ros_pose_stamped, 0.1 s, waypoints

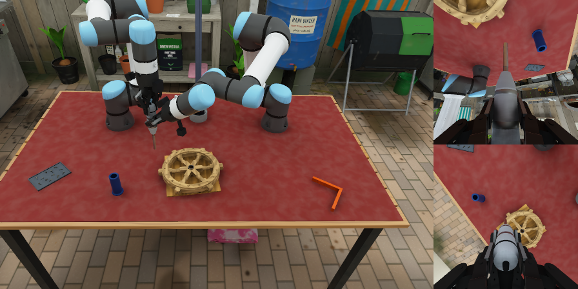R 465 -164 379, 0 -1 -100, -85 53 -1, 37. L 469 -158 325, -41 -66 -63, 85 -53 1, 37. Camera 1388 25 1001, -76 5 -65, 3 100 4
right_pose: {position: {x: 0.4645, y: -0.1637, z: 0.3791}, orientation: {x: 0.484, y: -0.875, z: 0.005, w: 0.002}}
right_gripper: {position: 0.0371}
left_pose: {position: {x: 0.4687, y: -0.1580, z: 0.3246}, orientation: {x: 0.791, y: 0.434, z: -0.374, w: 0.212}}
left_gripper: {position: 0.0371}

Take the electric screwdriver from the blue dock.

right_gripper: {position: 0.0567}
left_pose: {position: {x: 0.4683, y: -0.1579, z: 0.3248}, orientation: {x: 0.792, y: 0.438, z: -0.371, w: 0.208}}
left_gripper: {position: 0.0272}
